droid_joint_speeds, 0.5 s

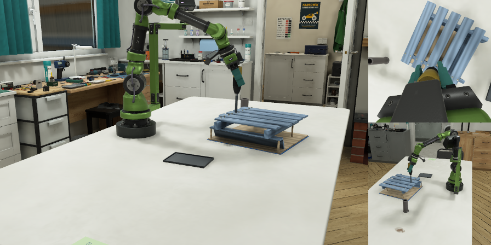R joints -23 4 -1 111 -8 47 -17, 400 170 224, 38 19 -91, 42 -91 -2, 41. Camera 847 -1303 430, -42 88 -24, 90 43 0

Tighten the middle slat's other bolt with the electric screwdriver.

[0.00, 0.00, 0.00, 0.00, 0.00, -0.01, 0.00, 0.79]
